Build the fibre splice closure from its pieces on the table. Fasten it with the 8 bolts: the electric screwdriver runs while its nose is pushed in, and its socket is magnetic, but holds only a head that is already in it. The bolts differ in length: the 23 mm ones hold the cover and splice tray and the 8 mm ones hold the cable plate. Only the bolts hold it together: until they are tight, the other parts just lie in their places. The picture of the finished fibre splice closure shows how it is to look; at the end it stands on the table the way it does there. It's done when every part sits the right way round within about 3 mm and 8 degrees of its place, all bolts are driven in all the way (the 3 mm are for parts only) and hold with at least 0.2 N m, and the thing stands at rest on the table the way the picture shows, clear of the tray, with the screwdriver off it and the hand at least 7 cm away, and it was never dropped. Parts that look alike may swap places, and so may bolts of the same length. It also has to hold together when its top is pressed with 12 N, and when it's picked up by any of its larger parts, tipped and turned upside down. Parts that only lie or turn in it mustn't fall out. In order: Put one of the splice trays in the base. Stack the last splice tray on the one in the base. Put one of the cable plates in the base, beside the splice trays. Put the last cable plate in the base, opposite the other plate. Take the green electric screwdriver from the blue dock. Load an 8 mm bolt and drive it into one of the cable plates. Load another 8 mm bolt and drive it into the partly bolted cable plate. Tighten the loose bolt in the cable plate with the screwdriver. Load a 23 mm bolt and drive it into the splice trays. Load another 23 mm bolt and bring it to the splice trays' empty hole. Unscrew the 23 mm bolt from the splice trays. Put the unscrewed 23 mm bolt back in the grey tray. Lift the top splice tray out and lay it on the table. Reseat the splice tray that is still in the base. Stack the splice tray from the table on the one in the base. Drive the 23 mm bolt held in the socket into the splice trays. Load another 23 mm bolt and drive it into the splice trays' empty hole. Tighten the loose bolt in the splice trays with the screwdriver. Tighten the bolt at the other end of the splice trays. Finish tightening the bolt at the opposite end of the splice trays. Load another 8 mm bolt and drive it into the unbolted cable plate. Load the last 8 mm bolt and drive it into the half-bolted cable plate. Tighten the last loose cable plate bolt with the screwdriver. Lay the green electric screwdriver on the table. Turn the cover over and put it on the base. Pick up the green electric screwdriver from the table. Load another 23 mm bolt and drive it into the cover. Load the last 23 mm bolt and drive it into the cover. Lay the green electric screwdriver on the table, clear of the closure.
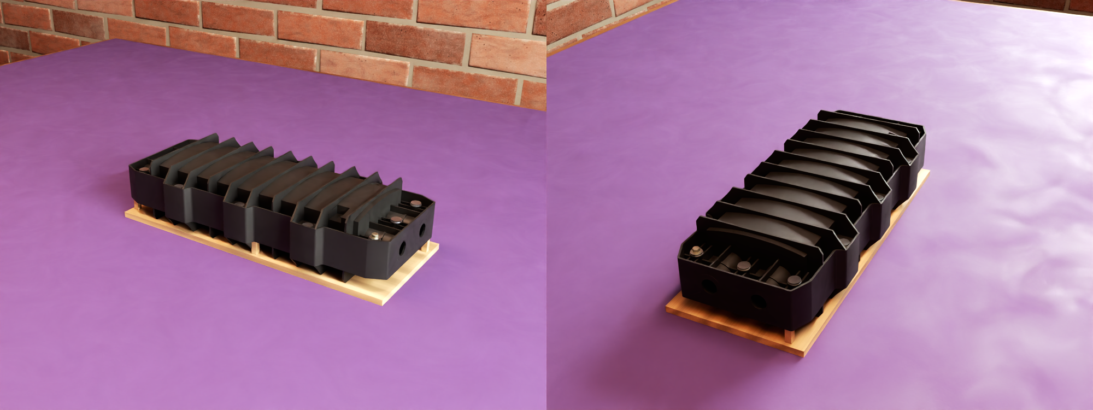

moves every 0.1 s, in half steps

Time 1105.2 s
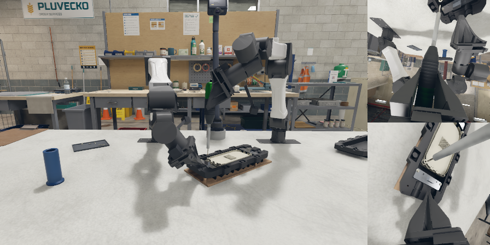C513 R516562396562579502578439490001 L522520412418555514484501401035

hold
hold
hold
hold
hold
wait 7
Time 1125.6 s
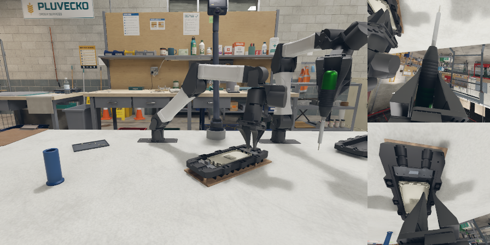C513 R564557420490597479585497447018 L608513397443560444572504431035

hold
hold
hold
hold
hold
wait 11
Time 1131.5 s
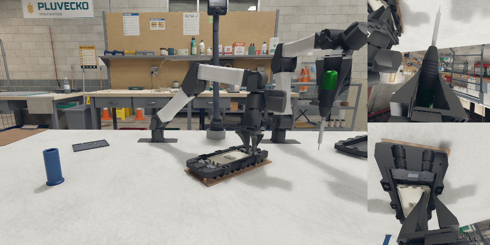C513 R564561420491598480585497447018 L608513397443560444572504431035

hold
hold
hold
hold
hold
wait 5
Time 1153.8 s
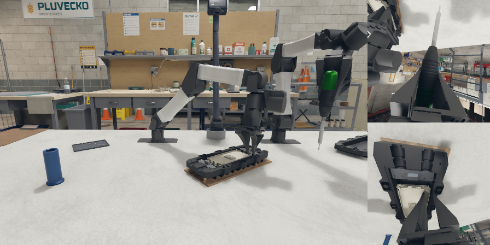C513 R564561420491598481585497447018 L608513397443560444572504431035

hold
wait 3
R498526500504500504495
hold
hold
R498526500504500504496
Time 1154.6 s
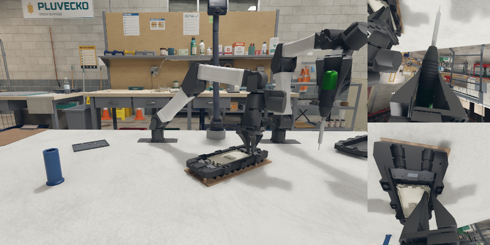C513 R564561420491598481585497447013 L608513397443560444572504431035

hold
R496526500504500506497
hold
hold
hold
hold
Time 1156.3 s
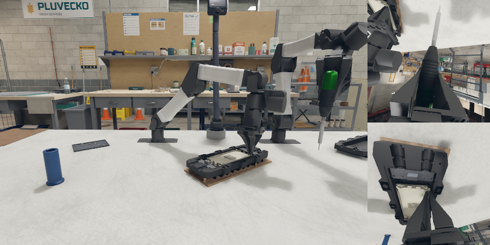C513 R564561420491598480585497448006 L608513397443560444572504431035

R518472498490426490500
R518472496488410490500
R518474494488400490500
R518474494488396490500
R518474494486394490500
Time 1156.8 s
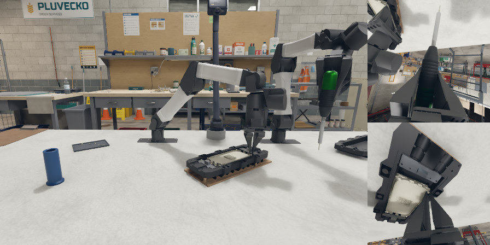C513 R565561419502597476600496493006 L608513397443560444572504431035

R518474496486394490500
R520474496486394492500
R520474498486394492500
R520474498486394492500
R520474500486394492500
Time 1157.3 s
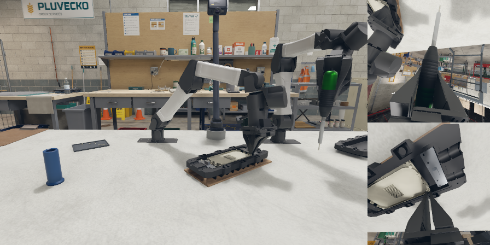C513 R565561419515596478589497545006 L608513397443560444572504431035

R520474502486394490500
R520474502486394492500
R518474504486394492500
R516480506490394492500
R510498510496394496500
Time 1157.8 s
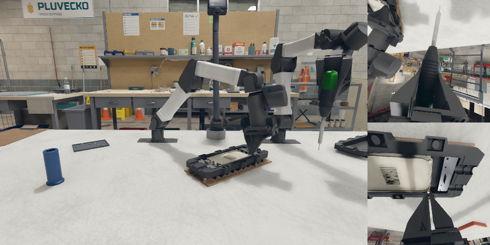C513 R566561419525596485553499585006 L608513397443560444572504431035

R506512514500394500500
R506514516500394502500
R504512518500394502500
R504512518500396502500
R502512518500396502500
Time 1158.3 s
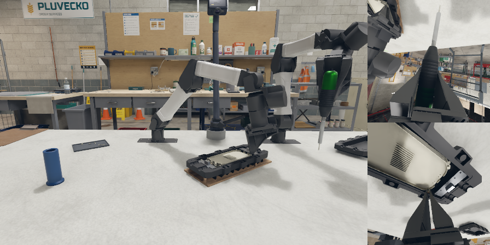C513 R567561419530595497502502600006 L608513397443560444572504431035

R502512518502396502500
R502512520502396502500
R502512520502396502500
R500512520502396502500
R500512522502396502500
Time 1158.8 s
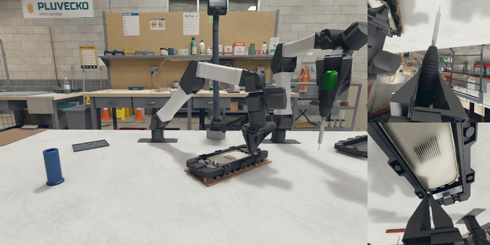C513 R567561420528595510451505587006 L608513397443560444572504431035

R500512522502400502500
R500512522502406502500
R502512520502418502500
R504512516502438502500
R506512514
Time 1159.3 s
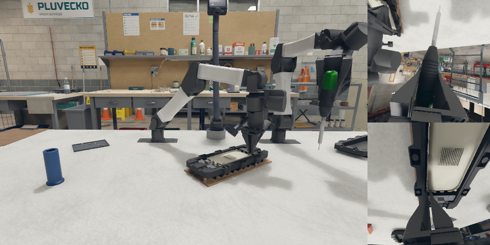C513 R567561421522596519419507558006 L608513397443560444572504431035

hold
hold
hold
hold
hold
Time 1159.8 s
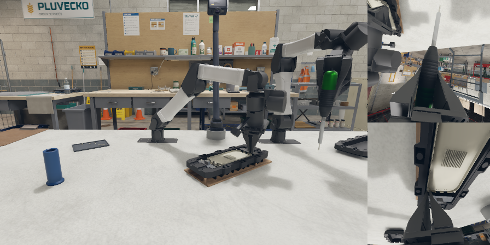C513 R567561421520596520415507553005 L608513397443560444572504431035

hold
hold
hold
hold
hold
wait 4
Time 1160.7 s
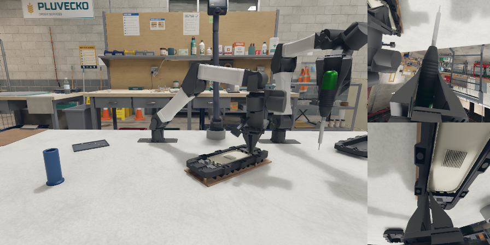C513 R567561421520596520415507552005 L608513397443560444572504431035

hold
hold
hold
hold
hold
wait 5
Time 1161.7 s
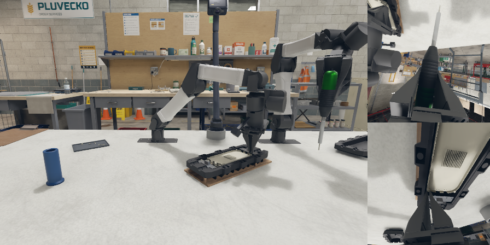C513 R567561421520596520415507552005 L608513397443560444572504431035

hold
hold
hold
hold
hold
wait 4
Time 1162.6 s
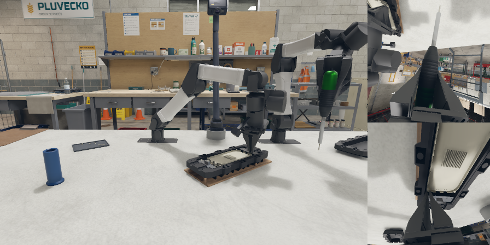C513 R567561421520596520415507552005 L608513397443560444572504431035

hold
hold
hold
hold
hold
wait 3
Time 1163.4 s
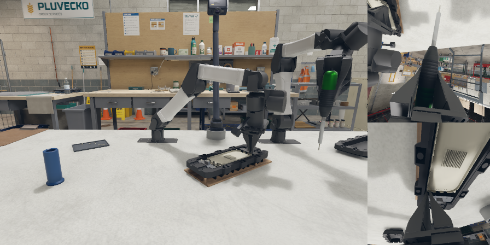C513 R567561421520596520415507552005 L608513397443560444572504431035

hold
hold
hold
hold
hold
hold
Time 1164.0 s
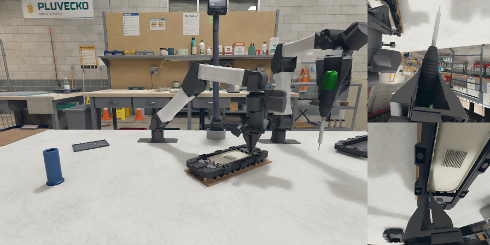C513 R567561421520596520415507552005 L608513397443560444572504431035

hold
hold
hold
hold
hold
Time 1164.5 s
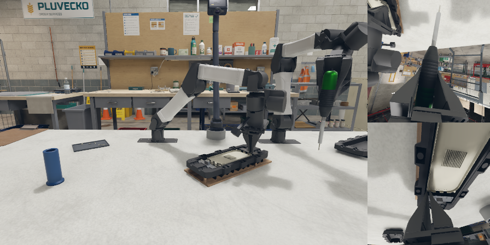C513 R567561421520596520415507552005 L608513397443560444572504431035

hold
hold
R508514512506498502514
R508514512506498502512
hold
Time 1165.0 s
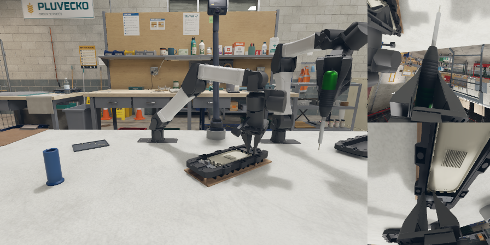C513 R567561421520596520415507552017 L608513397443560444572504431035

hold
hold
hold
hold
hold
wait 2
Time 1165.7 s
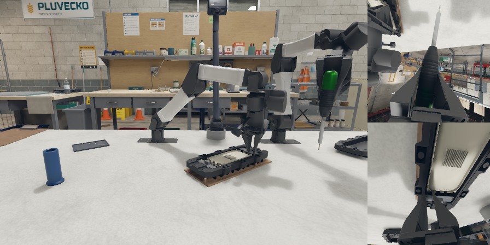C513 R567561421520596520415507552017 L608513397443560444572504431035

hold
hold
hold
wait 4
R506500502506516496500
R510482488504546490500
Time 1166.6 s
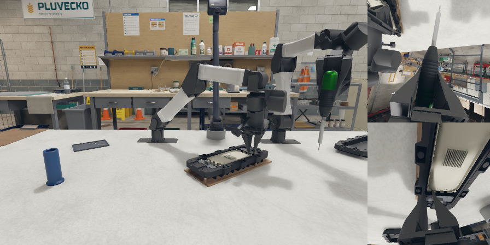C513 R567561421520596520415507553017 L608513397443560444572504431035

R508474478502582486500
R507472470502614486500
R503470470502638486500
R501468470504652486500
R502468474504656488500
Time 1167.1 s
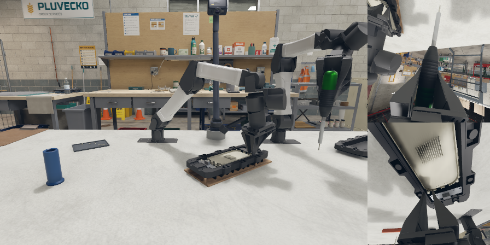C513 R566561419529595510453505588017 L608513397443560444572504431035

R506468484504656488500
R508470490504656488500
R504472494504656488500
R500474494504656488500
R498474494502658490500
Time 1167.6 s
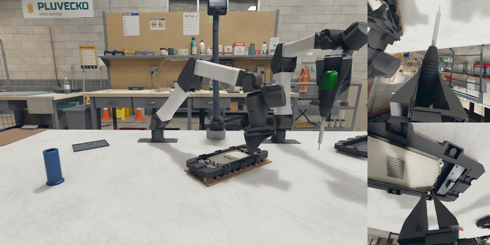C513 R565561419529595490533500594017 L608513397443560444572504431035

R494484496502658494500
R490502502504658502500
R486510506506656506500
R484512510508656508500
R484510510508656508500
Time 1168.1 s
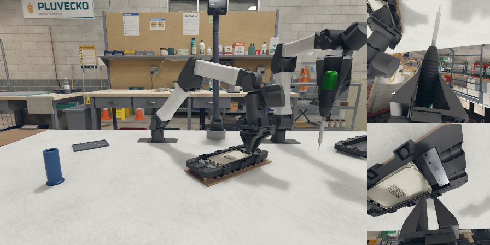C513 R564560419511596475595497531017 L608513397443560444572504431035

R486514508506654508500
R484518510506648508500
R484518510506638510500
R490518508504612508500
R496514502
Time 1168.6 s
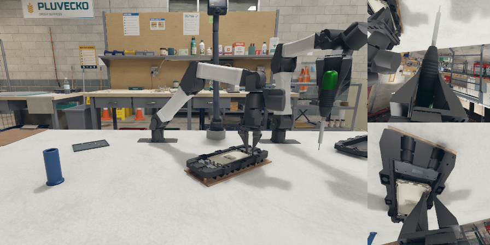C513 R563561420494597477593497463017 L608513397443560444572504431035

R498514502502546506500
hold
hold
hold
hold
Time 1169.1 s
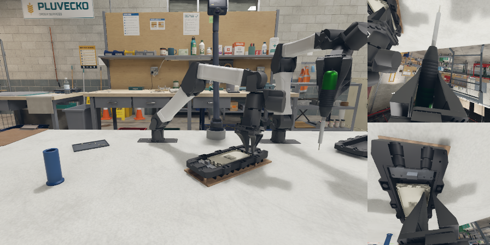C513 R563561420490597479584497446017 L608513397443560444572504431035

hold
hold
hold
hold
hold
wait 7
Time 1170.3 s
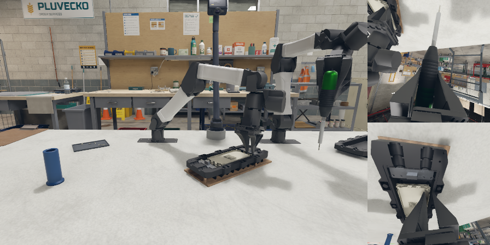C513 R563561420490597479584497446017 L608513397443560444572504431035

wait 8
R504508502502504502500
R512498504502506494500
R516494506504506490500
R514496506504506492500
hold
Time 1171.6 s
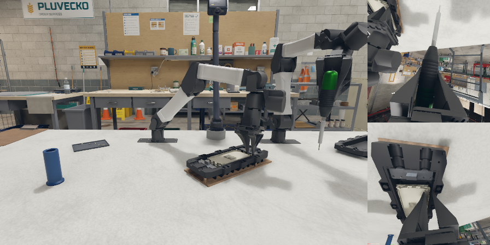C513 R564561420491598480583496445017 L608513397443560444572504431035

hold
R508496504
hold
hold
hold
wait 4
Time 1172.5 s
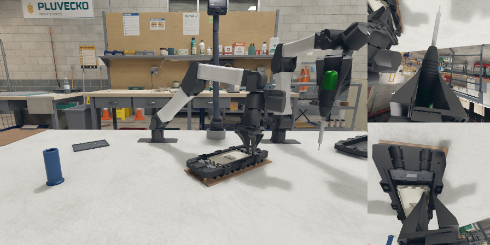C513 R564561420491598481583496444017 L608513397443560444572504431035

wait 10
R506508504504502498500
R504524506506502502500
R504528506
R502530506
R502528504
hold
hold
hold
hold
hold
hold
hold
hold
hold
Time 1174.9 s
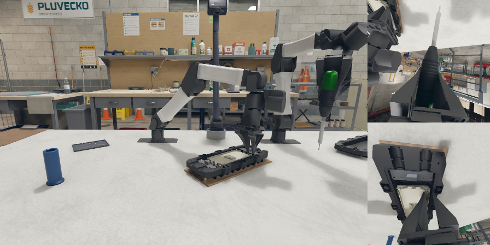C513 R564561420491598481583496444017 L608513397443560444572504431035

hold
hold
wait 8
R502530506506502504500
hold
hold
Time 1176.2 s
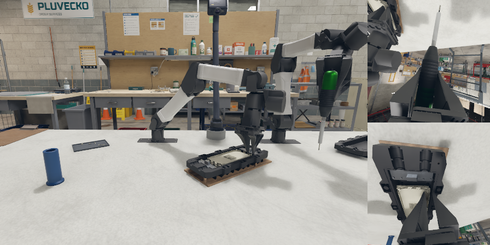C513 R564561420491598481583496444017 L608513397443560444572504431035

hold
R502526504
hold
hold
hold
hold
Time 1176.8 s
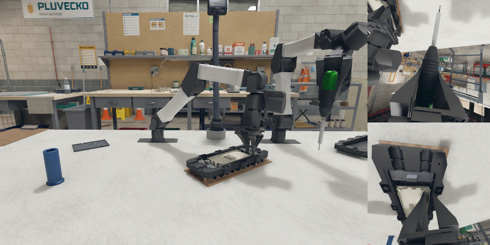C513 R564562420491598481583497444017 L608513397443560444572504431035

hold
hold
hold
hold
hold
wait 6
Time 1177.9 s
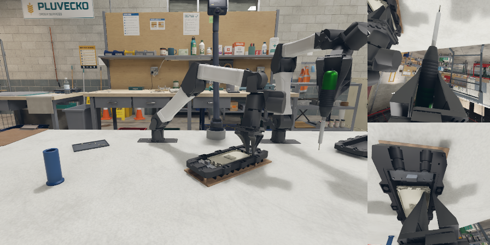C513 R564562420491598481583497444017 L608513397443560444572504431035

hold
hold
hold
R502526504506504502483
hold
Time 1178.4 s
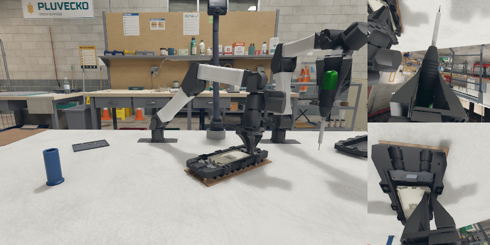C513 R564562420491598481583497444007 L608513397443560444572504431035

hold
hold
hold
hold
hold
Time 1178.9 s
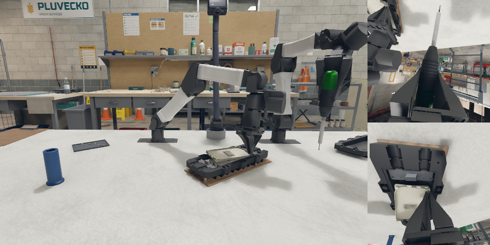C513 R564562420491598481583497444006 L608513397443560444572504431035

hold
hold
hold
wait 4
R506516506504494500500
R510494500498476494500
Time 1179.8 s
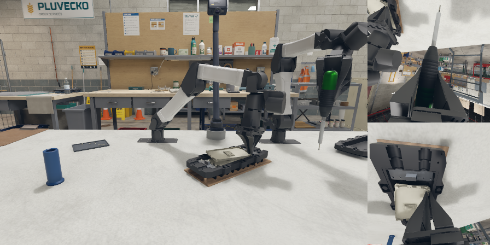C513 R564562420491598481583497444006 L608513397443560444572504431035

R514476494494454490500
R516474492490428490500
R518474492490412490500
R520474494488402490500
R522474496488396490500
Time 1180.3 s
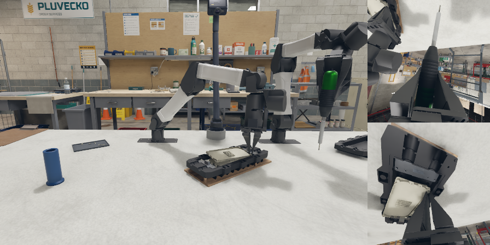C513 R564561419498597477597496476006 L608513397443560444572504431035

R522476498488396490500
R522476498488396490500
R520476500488396490500
R520476500488396490500
R520476502488396492500
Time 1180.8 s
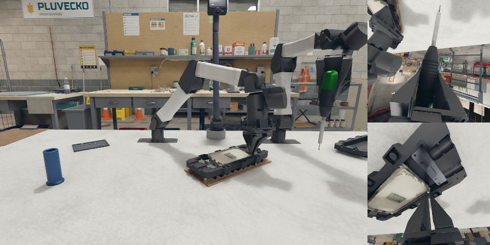C513 R565561419511596476596496528006 L608513397443560444572504431035

R520476504488396492500
R520476504488396492500
R520476506488394492500
R518476508488394492500
R516484510490396494500
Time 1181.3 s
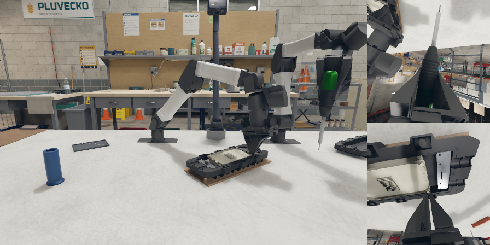C513 R566561419521596481572497569006 L608513397443560444572504431035

R510502514496396498500
R506514516500396502500
R506516518500396502500
R504516518500396502500
R504514520500398502500
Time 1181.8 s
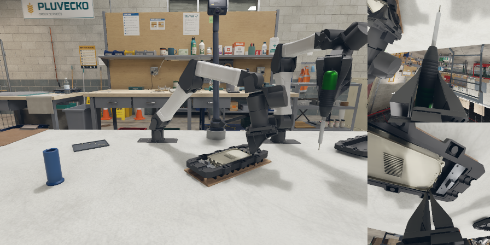C513 R567561419529595493523500597006 L608513397443560444572504431035

R502514520502398502500
R502514520502398504500
R502514520502402504500
R502514520502408504500
R504514518500422504500
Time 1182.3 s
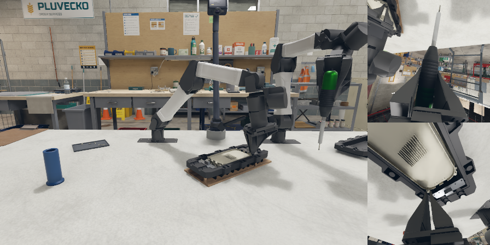C513 R567561420530595506473503596006 L608513397443560444572504431035

R504514516502442504500
R504512514502462504500
hold
hold
hold
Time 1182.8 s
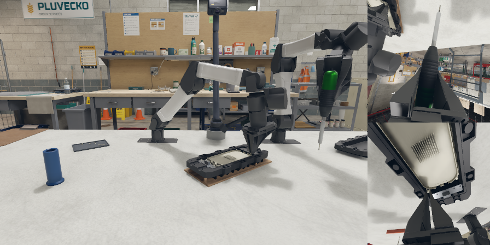C513 R567561421529595509457504590006 L608513397443560444572504431035

hold
hold
hold
hold
hold
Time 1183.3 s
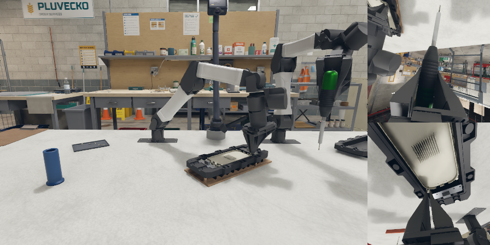C513 R567561421529595509456504590006 L608513397443560444572504431035

hold
hold
hold
hold
hold
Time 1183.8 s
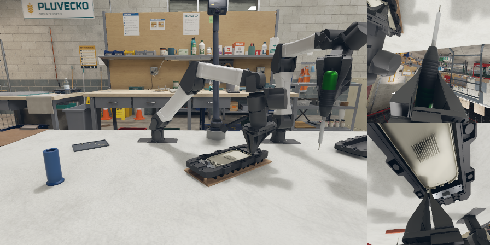C513 R567561421529595509456504590006 L608513397443560444572504431035

hold
hold
hold
hold
hold
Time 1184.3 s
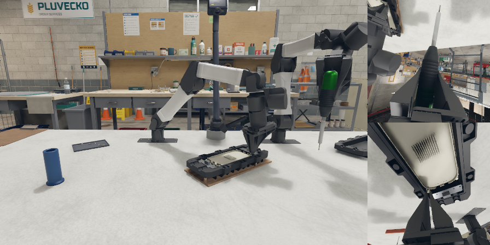C513 R567561421529595509456504590006 L608513397443560444572504431035

hold
hold
hold
hold
hold
